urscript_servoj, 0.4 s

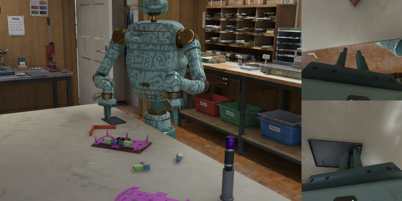R joints 17 28 -45 111 70 -121 -80, 331 -161 15, 0 0 -100, -16 -99 0, 11. L joints 32 28 -11 88 88 -147 15, 472 367 108, -6 6 -100, -79 -62 1, 28. Torso joints 365. Base. Camera 2063 1158 626, -84 -49 -23, -51 86 1
servoj([0.3024, 0.4948, -0.7899, 1.9386, 1.2146, -2.1073, -1.3944]) # right
rq_move(229) # right
servoj([0.5558, 0.4951, -0.1978, 1.5302, 1.5422, -2.5691, 0.2705]) # left
rq_move(190) # left
set_torso([0.365])
set_base([0.000, 0.000, 0.0000])

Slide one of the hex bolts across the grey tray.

servoj([0.3035, 0.4942, -0.7919, 1.9418, 1.2187, -2.1131, -1.3881]) # right
rq_move(245) # right
